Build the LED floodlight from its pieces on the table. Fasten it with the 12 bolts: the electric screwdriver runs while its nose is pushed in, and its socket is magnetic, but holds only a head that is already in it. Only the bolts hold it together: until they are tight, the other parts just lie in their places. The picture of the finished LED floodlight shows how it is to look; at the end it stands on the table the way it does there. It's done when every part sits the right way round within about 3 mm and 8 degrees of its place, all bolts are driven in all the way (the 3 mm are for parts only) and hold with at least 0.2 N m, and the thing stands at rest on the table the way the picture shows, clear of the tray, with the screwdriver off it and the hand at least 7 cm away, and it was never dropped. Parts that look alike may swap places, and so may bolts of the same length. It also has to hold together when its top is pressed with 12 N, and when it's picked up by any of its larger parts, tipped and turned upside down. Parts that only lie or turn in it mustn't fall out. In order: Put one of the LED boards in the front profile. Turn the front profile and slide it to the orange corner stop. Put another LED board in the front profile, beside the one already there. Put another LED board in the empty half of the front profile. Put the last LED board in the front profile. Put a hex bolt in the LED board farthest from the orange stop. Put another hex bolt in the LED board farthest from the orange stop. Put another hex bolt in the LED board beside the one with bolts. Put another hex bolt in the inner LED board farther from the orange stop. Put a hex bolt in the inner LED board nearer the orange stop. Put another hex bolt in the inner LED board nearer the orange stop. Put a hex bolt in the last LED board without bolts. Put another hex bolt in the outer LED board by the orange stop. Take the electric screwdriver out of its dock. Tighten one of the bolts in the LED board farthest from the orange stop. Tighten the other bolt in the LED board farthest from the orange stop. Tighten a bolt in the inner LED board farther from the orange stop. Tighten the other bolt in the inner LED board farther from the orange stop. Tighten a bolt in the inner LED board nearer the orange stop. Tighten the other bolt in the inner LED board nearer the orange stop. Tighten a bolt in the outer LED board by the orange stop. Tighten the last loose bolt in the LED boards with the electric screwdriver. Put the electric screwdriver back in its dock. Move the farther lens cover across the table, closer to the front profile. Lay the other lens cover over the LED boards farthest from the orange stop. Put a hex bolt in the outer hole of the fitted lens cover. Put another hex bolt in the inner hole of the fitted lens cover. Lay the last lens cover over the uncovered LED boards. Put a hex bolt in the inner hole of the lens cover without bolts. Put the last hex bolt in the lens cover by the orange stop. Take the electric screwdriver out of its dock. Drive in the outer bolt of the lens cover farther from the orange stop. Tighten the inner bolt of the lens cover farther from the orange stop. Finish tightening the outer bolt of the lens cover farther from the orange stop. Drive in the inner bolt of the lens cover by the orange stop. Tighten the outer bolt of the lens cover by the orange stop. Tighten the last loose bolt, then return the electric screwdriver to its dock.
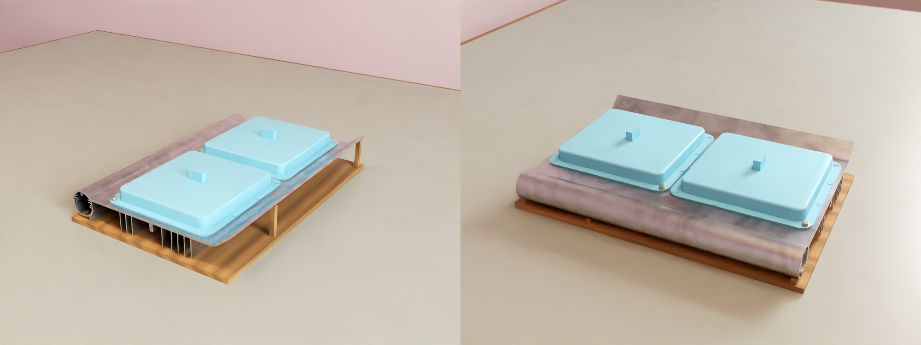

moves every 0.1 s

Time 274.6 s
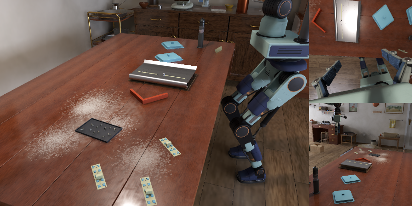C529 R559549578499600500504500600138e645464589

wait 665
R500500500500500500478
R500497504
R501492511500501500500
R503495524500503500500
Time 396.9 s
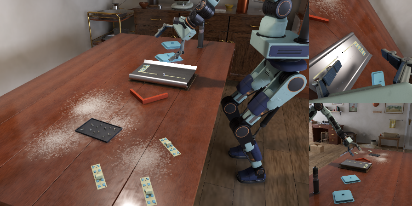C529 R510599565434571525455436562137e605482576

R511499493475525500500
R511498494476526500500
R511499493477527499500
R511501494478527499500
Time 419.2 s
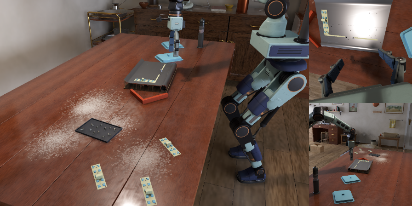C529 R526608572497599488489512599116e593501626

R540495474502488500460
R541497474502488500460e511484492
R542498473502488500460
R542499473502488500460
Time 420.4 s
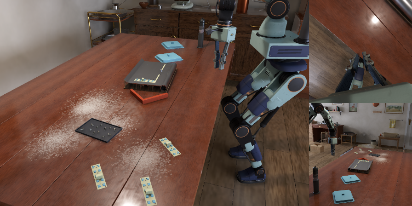C529 R577611537499600497440502580018e600486603

R535516477501489500500
R530519480501491499500e488509476
R518519488501495499500
R509515494500497500500
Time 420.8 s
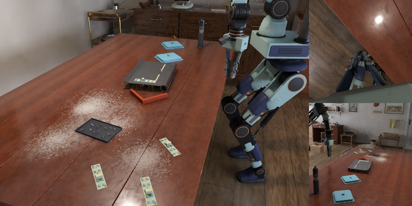C529 R589619528500600500430500572018e596488592

R504508499
hold
hold
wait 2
B500501500
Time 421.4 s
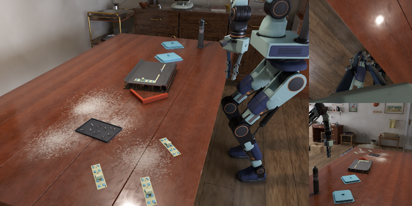C529 R590621528500600499430500571018e595489591

B501503499
B502506498
B502508497
B502510497
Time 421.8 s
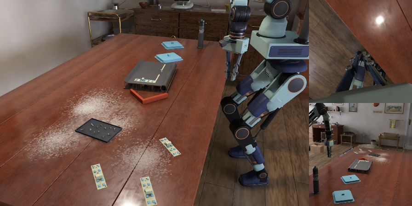C529 R589621526500600499430500571018e595489589

B503513496
B504515495
B505517495
B505519494
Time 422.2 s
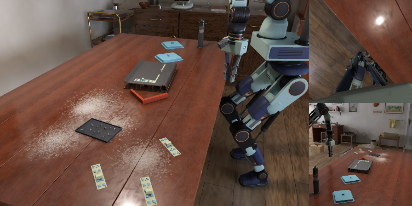C529 R586621521500600499431500572018e593489584

B505522493
R500500499 B506524493
B507525492
B507527491
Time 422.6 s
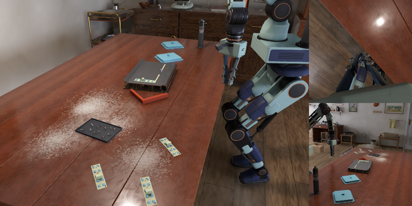C529 R581621512500600499432500574018e589489575

B507529491
B508531491
B509532490
B509533489
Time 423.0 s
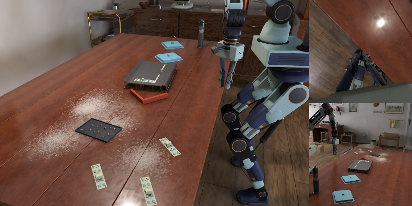C529 R575621502500600499435500576018e585489564

B509534489
B509536489
B510537488
B510538488
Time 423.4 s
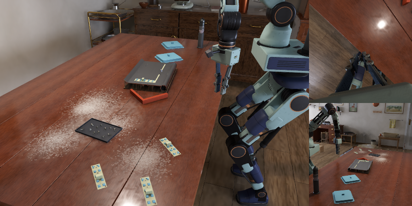C529 R568621491500600499437500578018e579489552

B510538488
B510539488
B510540487
B510540487
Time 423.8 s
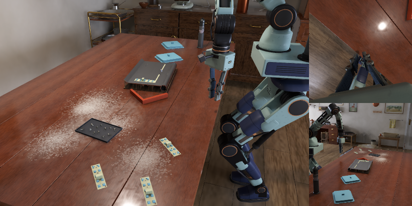C529 R558621477500600499440500580018e572489539

B511540487
B511540488
B511540488
B510540487
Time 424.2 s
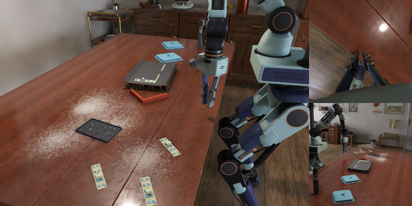C529 R548621464499600499443500582018e564489525

B510539487
B510538488
B510538488
B510537488
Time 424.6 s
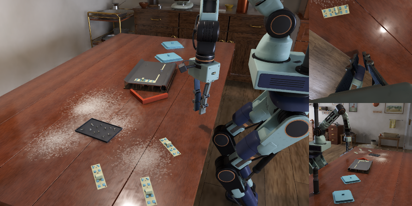C529 R538621451499600499447500585018e557489512

B509535489
B509534490
B509534490
B509533489
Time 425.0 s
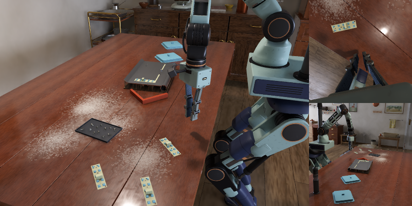C529 R528621441499600499449500586018e549489501

B508531490
B507529491
B507527491
B507526492
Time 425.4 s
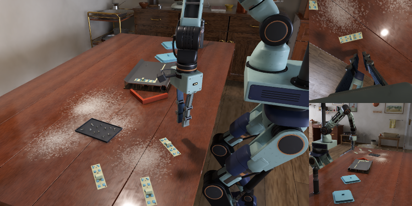C529 R520621432499600499452500588018e543489491

B506524493
B505522493
B505520493
B505517494
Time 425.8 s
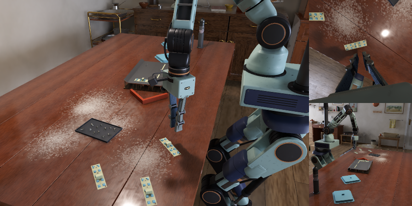C529 R514621425499600499454500589018e538489484

B504515495
B503513496
B503511497
B502509498
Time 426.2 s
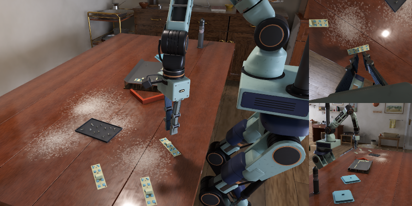C529 R510621421499600499455500589018e534489480

B502507498
hold
B500501499
hold
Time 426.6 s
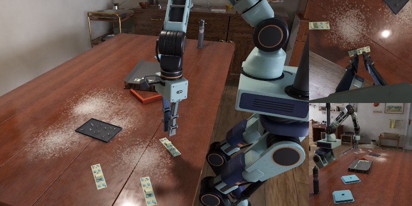C529 R508621420499600499455500590018e533489479

hold
hold
hold
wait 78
R500502500
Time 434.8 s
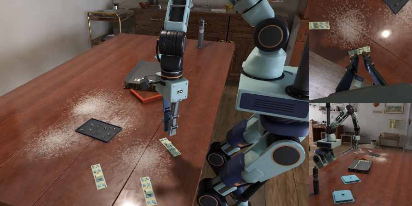C529 R508621420499600499455500590018e533489479

R499509500
R499516500
R499521501
R500522501501500500500
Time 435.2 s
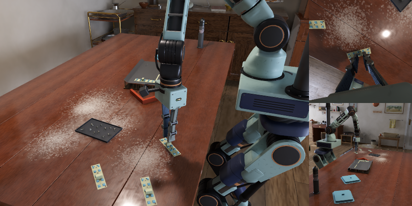C529 R508629421500600499455500590018e530492477

R500517500
R500512499
R500508500
R500505500
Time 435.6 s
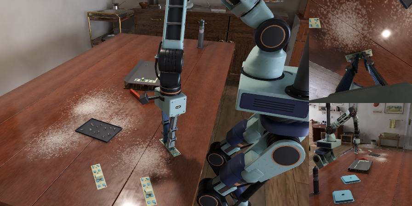C529 R508633420500600500455500589018e526496474

hold
hold
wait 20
R500500500500500500482
hold
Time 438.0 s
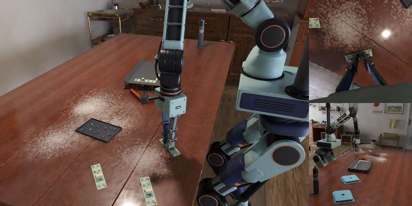C529 R508634420500600500455500590018e526496474

hold
hold
hold
hold
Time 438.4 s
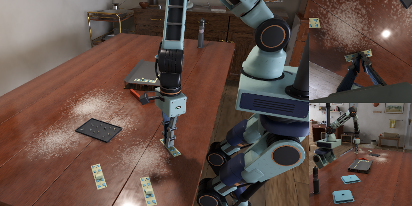C529 R508634420499600500455500590007e526496474

hold
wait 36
R500496501
R499487504
R497479514500498500500e514489521
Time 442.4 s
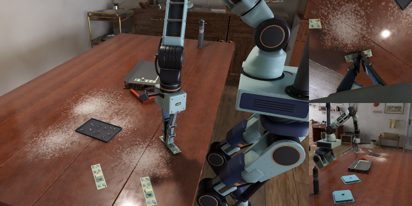C529 R508631421499600500455500590007e528494475

R494475529500494500500
R491476541499492500500
R491481546499491499500
R490486549500491499500
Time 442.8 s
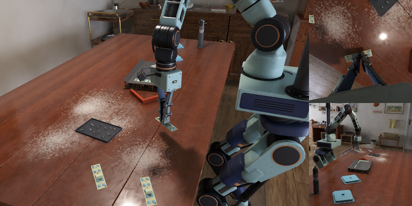C529 R505621440499600499444500583007e539488490

R490489550501491500500e523498536
R490491550501490500500
R489492551501490500500
R488493549500490500500
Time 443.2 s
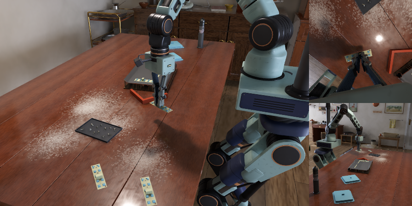C529 R501617462500600500433500574007e550488505

R488493549500490500500
R488494550501490500500e521509527
R489494549501490500500
R490495550501490501500
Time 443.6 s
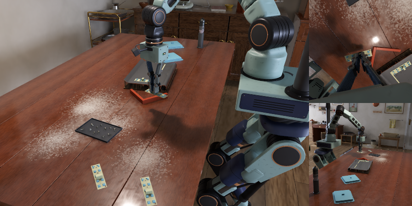C529 R496614484500600500422500563007e559492516

R489496550500490501500
R489497550500490500500e512514522
R487498550501490500500
R487499550501490500500
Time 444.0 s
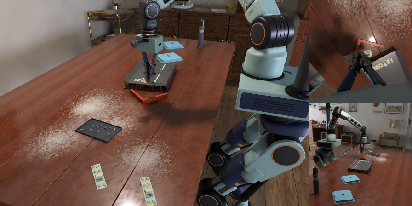C529 R492612506500600500414500551007e566498526

R488499551501490500500e508518517
R489501551501490501500
R490505550501490501500
R490508548501490501500
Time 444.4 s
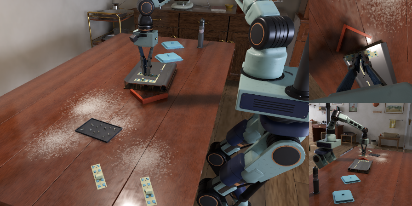C529 R488613528500600500407500537007e569506533

R490512546500490500500e499524515
R492515538500492500500
R494517525501495501500
R496513512502497501500
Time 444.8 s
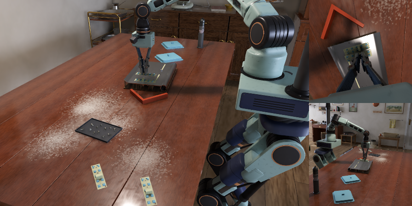C529 R486620543500600499404500527007e567516538

R499506504
hold
hold
hold
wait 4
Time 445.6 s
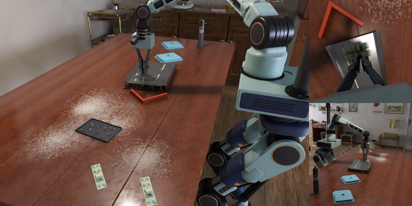C529 R485621543500600500404500526007e567516538

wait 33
R500501500
R501504499499500500500
R501507499498500500500
R501508500
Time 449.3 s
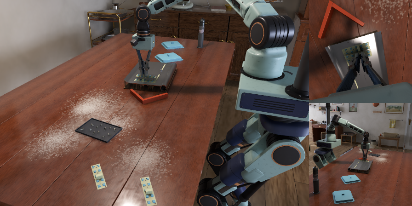C529 R486623543500600499404500527007e567517539

R501507500
R500505500
hold
R500501501
